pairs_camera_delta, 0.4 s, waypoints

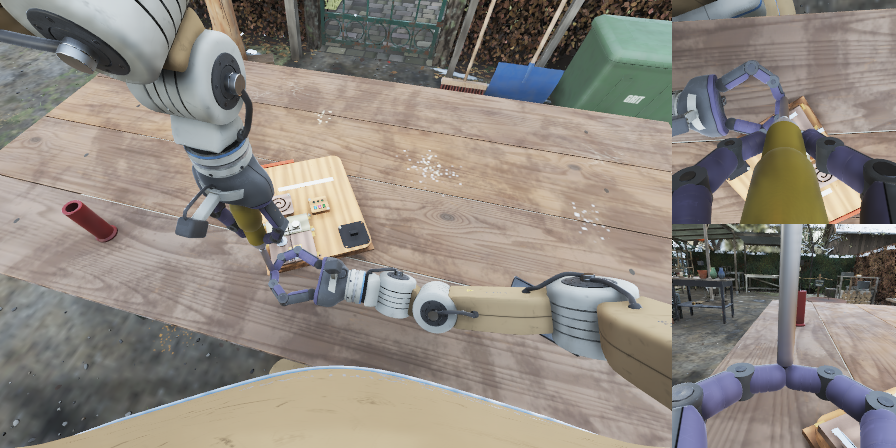R -124 87 535, -98 -16 11, 19 -82 53, 0, tips 0 -6 129, 0 7 130. L -119 14 418, -2 56 83, -96 -23 14, 22, tips 0 20 146, 0 -19 146. Base. Head 0 57. Camera 596, 0 -54 -84

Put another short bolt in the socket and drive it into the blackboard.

R: position x=+0 y=+0 z=+0 thumb thumb_x=+0 thumb_y=+5 thumb_z=-4 index index_x=+0 index_y=-6 index_z=-4 | L: position x=+0 y=-1 z=+0 rotation rx=-0.1 ry=+8.9 rz=+13.8 grip=-15 thumb thumb_x=+0 thumb_y=-30 thumb_z=-15 index index_x=+0 index_y=+43 index_z=-27
